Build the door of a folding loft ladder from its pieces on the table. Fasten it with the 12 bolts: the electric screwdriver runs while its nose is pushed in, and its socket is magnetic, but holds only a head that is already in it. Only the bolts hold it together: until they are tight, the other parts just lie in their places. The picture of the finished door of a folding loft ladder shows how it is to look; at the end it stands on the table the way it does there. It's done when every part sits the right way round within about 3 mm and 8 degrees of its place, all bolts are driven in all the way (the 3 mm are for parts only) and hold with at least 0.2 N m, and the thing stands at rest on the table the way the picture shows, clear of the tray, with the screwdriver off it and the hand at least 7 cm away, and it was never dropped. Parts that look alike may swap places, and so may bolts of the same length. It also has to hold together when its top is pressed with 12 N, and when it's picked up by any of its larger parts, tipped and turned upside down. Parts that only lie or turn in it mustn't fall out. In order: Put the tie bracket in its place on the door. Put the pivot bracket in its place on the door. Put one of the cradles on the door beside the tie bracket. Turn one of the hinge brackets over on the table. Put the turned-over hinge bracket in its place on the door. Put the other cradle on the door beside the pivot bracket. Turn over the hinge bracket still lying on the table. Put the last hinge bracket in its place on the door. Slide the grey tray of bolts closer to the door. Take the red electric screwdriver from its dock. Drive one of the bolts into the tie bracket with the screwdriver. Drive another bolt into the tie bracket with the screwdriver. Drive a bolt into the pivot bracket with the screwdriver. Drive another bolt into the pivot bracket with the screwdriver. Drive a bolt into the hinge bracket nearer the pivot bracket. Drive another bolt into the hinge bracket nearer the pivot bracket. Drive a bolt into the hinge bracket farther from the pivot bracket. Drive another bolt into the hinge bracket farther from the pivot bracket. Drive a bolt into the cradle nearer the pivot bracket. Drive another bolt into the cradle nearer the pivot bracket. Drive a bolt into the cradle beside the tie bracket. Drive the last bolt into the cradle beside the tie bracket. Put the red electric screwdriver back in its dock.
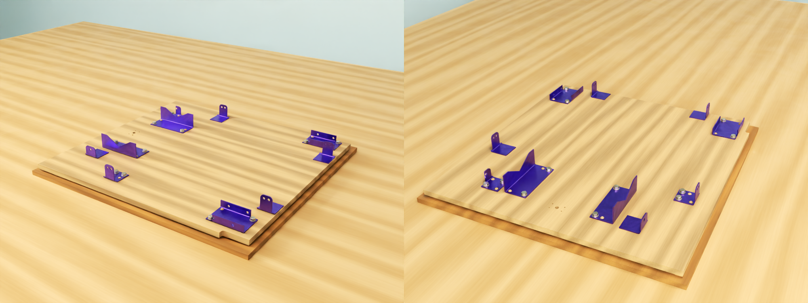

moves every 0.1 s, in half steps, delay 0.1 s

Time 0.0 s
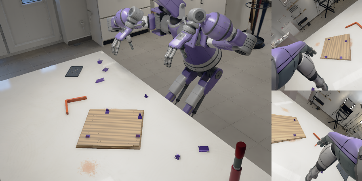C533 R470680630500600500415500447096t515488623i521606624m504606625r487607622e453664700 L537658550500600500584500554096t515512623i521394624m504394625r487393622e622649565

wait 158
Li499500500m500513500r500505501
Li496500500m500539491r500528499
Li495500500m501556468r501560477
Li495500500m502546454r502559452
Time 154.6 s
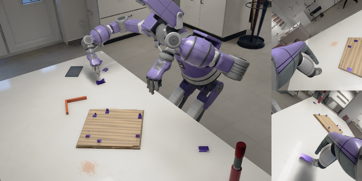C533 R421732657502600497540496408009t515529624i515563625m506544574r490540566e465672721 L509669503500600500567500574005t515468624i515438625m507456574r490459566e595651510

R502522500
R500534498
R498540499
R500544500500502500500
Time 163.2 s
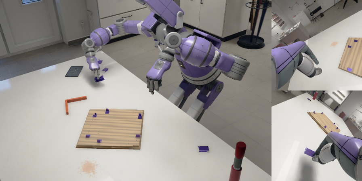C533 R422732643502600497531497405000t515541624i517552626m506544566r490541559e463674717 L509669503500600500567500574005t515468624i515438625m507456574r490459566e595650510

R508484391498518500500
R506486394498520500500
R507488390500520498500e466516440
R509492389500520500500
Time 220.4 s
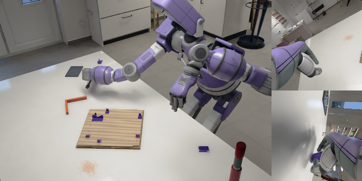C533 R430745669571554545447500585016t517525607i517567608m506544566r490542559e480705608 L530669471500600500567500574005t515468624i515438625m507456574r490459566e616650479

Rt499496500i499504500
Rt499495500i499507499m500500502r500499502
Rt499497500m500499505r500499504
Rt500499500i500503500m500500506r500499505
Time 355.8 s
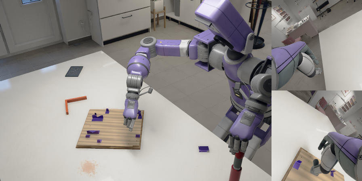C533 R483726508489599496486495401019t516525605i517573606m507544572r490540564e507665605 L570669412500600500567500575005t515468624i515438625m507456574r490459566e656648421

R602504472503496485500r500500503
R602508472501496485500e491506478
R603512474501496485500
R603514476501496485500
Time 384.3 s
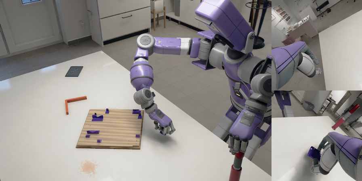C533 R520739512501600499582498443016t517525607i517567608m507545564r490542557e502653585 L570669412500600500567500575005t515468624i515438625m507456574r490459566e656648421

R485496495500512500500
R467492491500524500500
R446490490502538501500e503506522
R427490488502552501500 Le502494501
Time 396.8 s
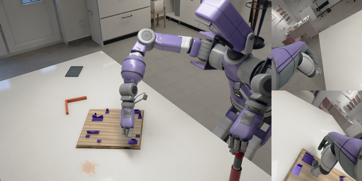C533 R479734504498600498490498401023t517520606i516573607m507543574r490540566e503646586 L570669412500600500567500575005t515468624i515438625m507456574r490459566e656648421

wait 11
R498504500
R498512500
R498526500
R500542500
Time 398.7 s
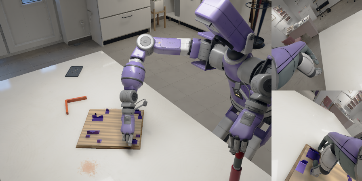C533 R479744504499600498490498401023t517520606i516573607m507543574r490540566e502653584 L570669412500600500567500575005t515468624i515438625m507456574r490459566e656648421

R500508500
hold
hold
Rt500503500i500497500
Rt501505500i501495500
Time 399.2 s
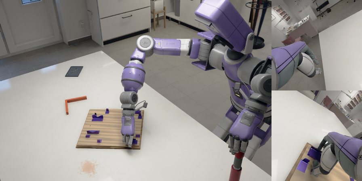C533 R479746504498600498490498401023t517520606i516573608m507543574r490540566e502654584 L570669412500600500567500575005t515468624i515438625m507456574r490459566e656648421

hold
Rt500503500i500495500
Rt500502500i499500500
Rt499498500i500499500
Rt500500499i501497499m500500499r500500499
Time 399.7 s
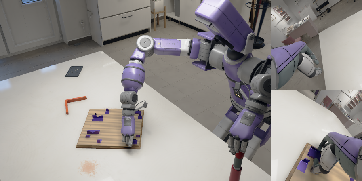C533 R479746504498600498490498401016t517525607i517569608m507543574r490540566e502654584 L570669412500600500567500575005t515468624i515438625m507456574r490459566e656648421

Rt500501499i501496498m500500497r500500497
Rt501503499i501495498
R500502502t500503499m500500497r500500497
Rt500503499m500500497r500500497
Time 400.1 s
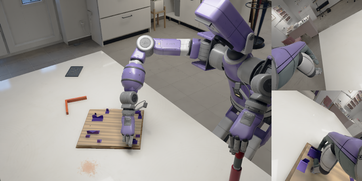C533 R479746504498600498490498401016t517525606i518567607m507543571r490540563e502654584 L570669412500600500567500575005t515468624i515438625m507456574r490459566e656648421

Rm500500497
R502502501m500500497r500501497
Rm500500497
Rm500500497r500501498
R500502502m500501498r500501498
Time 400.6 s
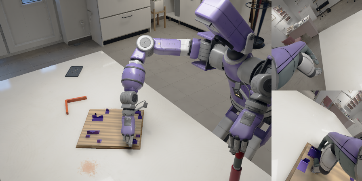C533 R479746504498600498490498401015t517526606i517568607m507544567r490541559e502654584 L570669412500600500567500575005t515468624i515438625m507456574r490459566e656648421

R499502502
R498502500r500501499
R498502499
hold
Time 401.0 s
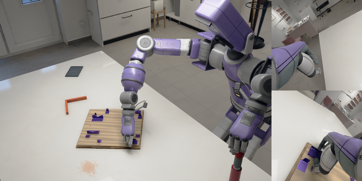C533 R479746504498600498490498401015t517526606i517568607m507544565r490542557e502654584 L570669412500600500567500575005t515468624i515438625m507456574r490459566e656648421

R499500496
R501500498
R504500499
R502502501
R503502503
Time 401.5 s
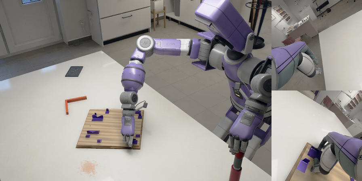C533 R479746504498600498490498401015t517526606i517568607m507544565r490542557e502654584 L570669412500600500567500575005t515468624i515438625m507456574r490459566e656648421

R501502504
R499502504
R497502503
R496502501
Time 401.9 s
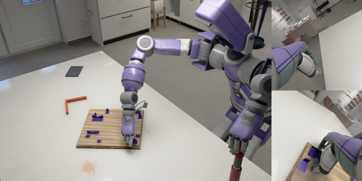C533 R479746504498600498490498401015t517526606i517568607m507544565r490542557e502654584 L570669412500600500567500575005t515468624i515438625m507456574r490459566e656648421

R498502500
R502502500
hold
hold
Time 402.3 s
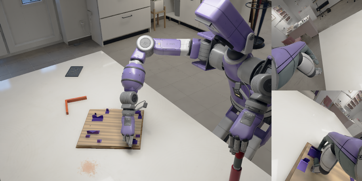C533 R479746504498600498490498401015t517526606i517568607m507544565r490542557e502654584 L570669412500600500567500575005t515468624i515438625m507456574r490459566e656648421

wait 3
Rt500501500i500497500
Rt500501500i500499500
Rt500499500i500501500
Rt500498500i500502500
Rt500497500i500502500
Rt500497500i500502500
Rt500497500i500504500
hold
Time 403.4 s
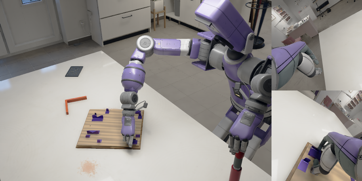C533 R479747504498600498490498401020t517523606i517571608m507544565r490542557e502654584 L570669412500600500567500575005t515468624i515438625m507456574r490459566e656648421

Ri500502500
hold
R500498500
R500492500m500500502r500499502
R500478500t499499500m500499505r500499505
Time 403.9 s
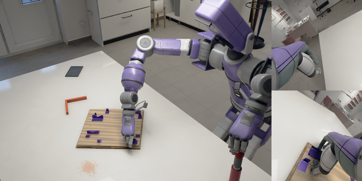C533 R479746504498600498490498401023t517521606i517574608m507544565r490542557e502654584 L570669412500600500567500575005t515468624i515438625m507456574r490459566e656648421

R500460500i499500500m500500506r500498506
R500448500m500500506r500499505
R500452500m500500505r500499504
R500466498
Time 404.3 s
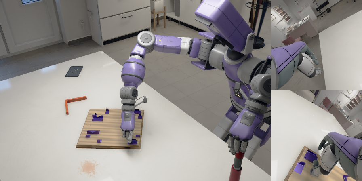C533 R479738504498600498490498401023t516520606i516574608m507544572r490540564e502649586 L570669412500600500567500575005t515468624i515438625m507456574r490459566e656648421

R500482498
Rr500500501
hold
hold
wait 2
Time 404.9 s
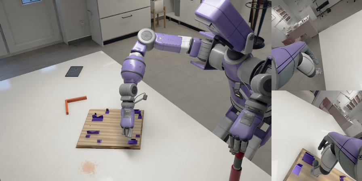C533 R479734504498600498490498401023t516520606i516574608m507544574r490540566e503646586 L570669412500600500567500575005t515468624i515438625m507456574r490459566e656648421

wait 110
B500498500
B500495500
B500491500
B500487499
B500484499
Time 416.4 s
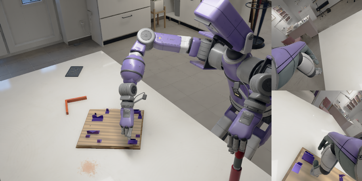C533 R478734505498600498490498401023t516520606i516574608m507544574r490540566e502646588 L569669414500600500567500575005t515468624i515438625m507456574r490459566e655648422

B500481499
B500477499
B500475499
B500472499
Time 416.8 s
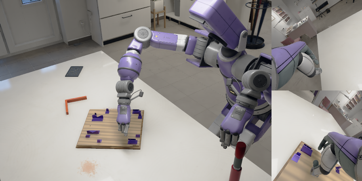C533 R474734512498600498490498401023t516520606i516574608m507544574r490540566e498646595 L564669420500600500567500574005t515468624i515438625m507456574r490459566e651648429

B500470499
B500468499
B500465499
B500464499
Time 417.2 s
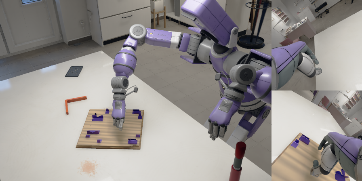C533 R467734523498600498489498401023t516520606i516574608m507544574r490540566e491646606 L557669431500600500567500574005t515468624i515438625m507456574r490459566e643648439

B500462498
B500461498
B500460498
B500460499
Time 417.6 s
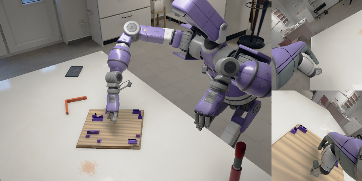C533 R458734537498600498489498401023t516520606i516574608m507544574r490540566e483646619 L548669444500600500567500574005t515468624i515438625m507456574r490459566e634648452

B500459499
B501460498
B501460498
B500460498
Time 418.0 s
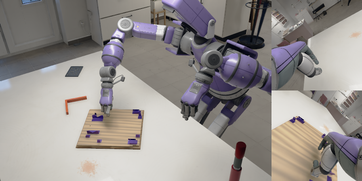C533 R448734552498600498488498401023t516520606i516574608m507544574r490540566e474646634 L538669459500600500568500574005t515468624i515438625m507456574r490459566e624648466

B500462499
B500463499
B500464499
B500466498
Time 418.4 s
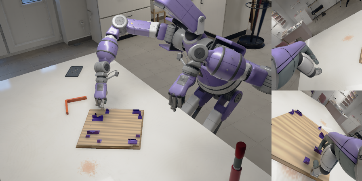C533 R439734566498600498488498401023t516520606i516574608m507544574r490540566e465646648 L528669473500600500568500573005t515468624i515438625m507456574r490459566e615648480

B500468498
B500470499
B500473499
B500475499
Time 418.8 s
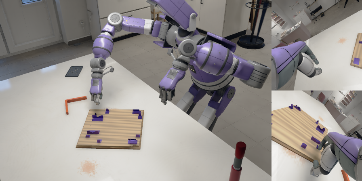C533 R432735578498600498488498401023t516520606i516574608m507544574r490540566e458646660 L520669485500600500568500573005t515468624i515438625m507456574r490459566e607648491

B500478499
B500482499
B500486499
B500489500
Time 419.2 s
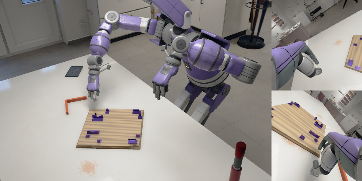C533 R427735587498600498487498401023t516520606i516574608m507544574r490540566e453646669 L515669493500600500568500573005t515468624i515438625m507456574r490459566e602648499

B500491500
hold
hold
hold
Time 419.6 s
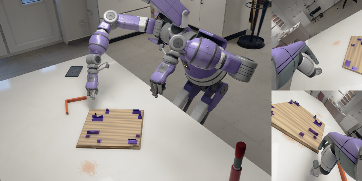C533 R425735590498600498487498401023t516520606i516574608m507544574r490540566e451646672 L513669496500600500569500573005t515468624i515438625m507456574r490459566e600648502

hold
hold
hold
hold
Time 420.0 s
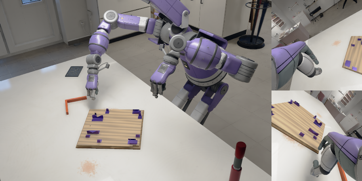C533 R425734590498600498487498401023t516520606i516574608m507544574r490540566e451646672 L513669496500600500569500573005t515468624i515438625m507456574r490459566e600648502

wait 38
Rt501499503i500502504
Rt501493511i498509512
Rt503482517i498521516
Rt500473514i499527511
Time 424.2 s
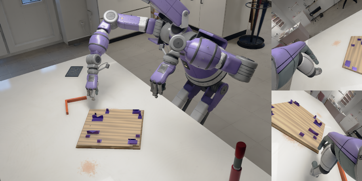C533 R425734590498600498487498401031t517516613i515580617m507544574r490540566e451646672 L513669496500600500569500573005t515468624i515438625m507456574r490459566e600648502

Rt499475506i501517504
Rt498486500i501510499
Rt498494499
hold
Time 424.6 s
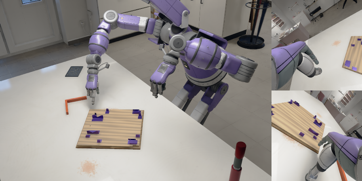C533 R425734590498600498487498401069t516490623i515604624m507544574r490540566e451646672 L513669496500600500569500573005t515468624i515438625m507456574r490459566e600648502

hold
R500500498
R498494490496500501500
R494482473486500503500
R487466454477502505500
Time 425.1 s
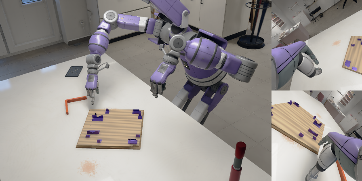C533 R424734588498600496487495401072t515488623i515606623m507544574r490540566e451646672 L513669496500600500569500573005t515468624i515438625m507456574r490459566e600648502

R478450439467504508500
R465430428458506512500e497526507
R452412427452512513500
R438392434446518517500
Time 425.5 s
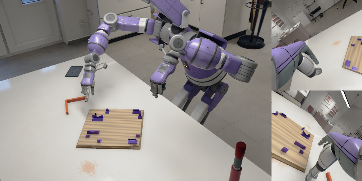C533 R419721574491595471485470406072t515488623i515606623m507544574r490540566e451651673 L513669496500600500569500573005t515468624i515438625m507456574r490459566e600648502

R419378451445526521500
R403376479447534520500
R388370505449544520500e504540518
R383384537455548517500
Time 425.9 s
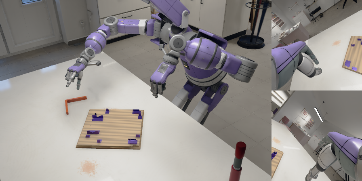C533 R400695564470575442474435429072t515488623i515606623m507544574r490540566e450657675 L513669496500600500569500573005t515468624i515438625m507456574r490459566e600648502

R376396568462554515500
R383416589469554509500e507536523
R395430598475552506500e507534521
R414456600482546500500e506532519
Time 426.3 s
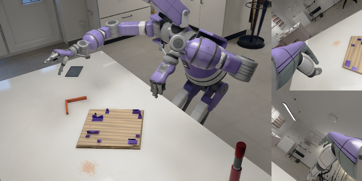C533 R374674579442557442459418460072t515488623i515606623m507544574r490540566e452664679 L513669496500600500569500573005t515468624i515438625m507456574r490459566e600647502

R431466592487540499500e508522517
R448480578491532498500
R464488556493522497500e504512507
R481496531498512499500
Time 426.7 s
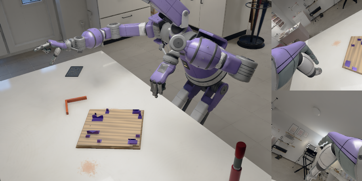C533 R360667597429553454450416479072t515488623i515606623m507544574r490540566e453668683 L513669496500600500569500573005t515468624i515438625m507456574r490459566e600648502

hold
R500498502500502500500
hold
hold
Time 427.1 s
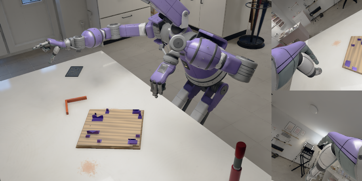C533 R359667600428554456449416482072t515488623i515606623m507544574r490540566e453669683 L513669496500600500569500573005t515468624i515438625m507456574r490459566e600648502

hold
R499500502
R491500514500506498500
R477504542499516496500e503510505
R463508578500526492500e507516511
R452520614503536485500e510518518
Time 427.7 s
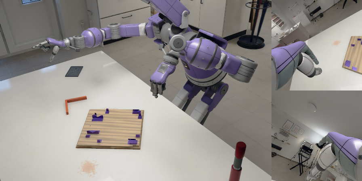C533 R357667604426554460447417485072t515488623i515606623m507544574r490540566e454670684 L513669496500600500569500573005t515468624i515438625m507456574r490459566e600648502

R452530647505544478500e514518524
R458550672507548470500e515522529
R473562687509548461500e518520533
R494578694511546452500e520520534
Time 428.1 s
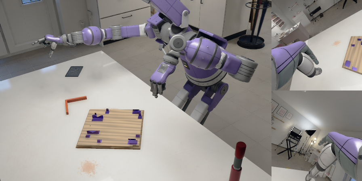C533 R347674634427567483432426500072t515488623i515606623m507544574r490540566e456674689 L513669496499600500569500573005t515468624i515438625m507456574r490459566e600648502

R519580687510536446500e522516534
R540586673507526441500e525514535
R557580649504516439500e522510534
R567568622501506442500e521508530
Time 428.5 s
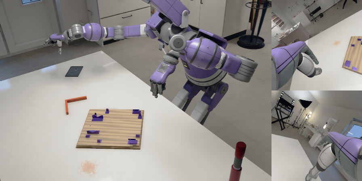C533 R351692673456590504412456516072t515488623i515606623m507544574r490540566e461677697 L513669496499600500569500573005t515468624i515438625m507456574r490459566e600648502

R568550591497498451500e518506527
R564536571493494461500e518502523
R553526549493492469500
R538514532495492479500e509498510
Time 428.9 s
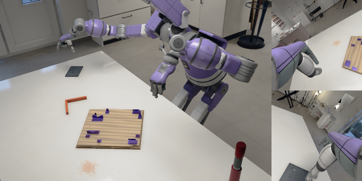C533 R366704695490599503402490517072t515488623i515606623m507544574r490540566e466679703 L513669496500600500569500573005t515468624i515438625m507456574r490459566e600648502

R523508517497494486500
hold
hold
hold
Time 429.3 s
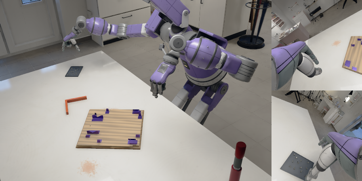C533 R372706699501600500401501513072t515488623i515606623m507544574r490540566e467679704 L513669496500600500569500573005t515468624i515438625m507456574r490459566e600648502

hold
hold
R500506500
R500520500
R500540500
